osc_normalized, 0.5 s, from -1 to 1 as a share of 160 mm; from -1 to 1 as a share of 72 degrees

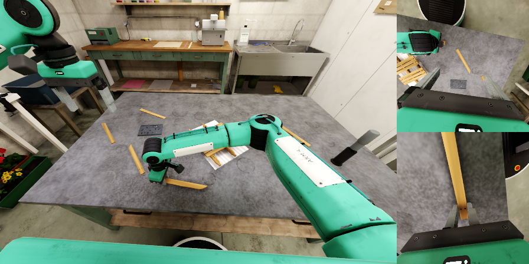R 412 171 28, 0 0 -100, -99 13 0, 21. L 454 337 376, 0 0 -100, 0 100 0, 110. Base. Camera 137 7 594, 72 4 -69, 5 -100 0

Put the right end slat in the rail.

[0.252, -0.526, 0.250, 0.001, 0.000, 0.200, 1.00, 0.002, -0.002, 0.000, 0.000, 0.000, 0.000, -1.00, 0.000, 0.000, 0.000]
